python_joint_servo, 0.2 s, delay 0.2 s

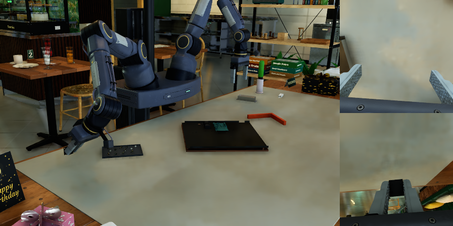R joints 60 55 18 63 -67 82 -31, 269 -674 61, -62 -23 -75, 24 -97 9, 22. L joints 8 10 -17 130 -27 35 -2, 301 330 153, 0 0 -100, 1 -100 0, 110. Torso joints 531. Base. Camera 1260 -1289 546, -63 71 -30, 75 67 1
right.servo_j([1.047, 0.960, 0.316, 1.103, -1.172, 1.428, -0.540])
right.gripper.move(0.022)
left.servo_j([0.131, 0.181, -0.297, 2.262, -0.474, 0.615, -0.042])
left.gripper.move(0.110)
torso.move(0.531)
base.move(0.000, 0.000, 0.000)

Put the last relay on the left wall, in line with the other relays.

right.servo_j([0.989, 0.780, 0.345, 1.534, -1.203, 1.224, -0.024])
right.gripper.move(0.000)
left.servo_j([0.136, 0.186, -0.295, 2.259, -0.468, 0.615, -0.056])
torso.move(0.532)
